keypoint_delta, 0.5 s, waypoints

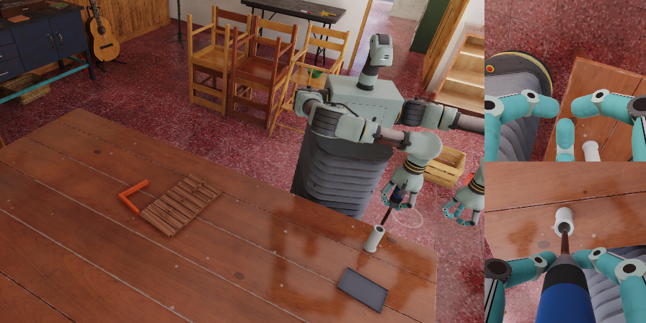R 565 750 736, -1 100 -1, -44 0 90, 21, tips 0 -19 146, 17 8 146, -17 8 146. L 830 835 757, 0 100 0, 32 0 -95, 14, tips 0 15 133, 13 -8 133, -13 -8 133. Base. Camera 997, 5 64 77, 100 -8 0

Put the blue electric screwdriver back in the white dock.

R501499501493499512506499485t499520489i471485479m528486480 L501500501499500499499500499t500500500i499501500m500500500 B500501500
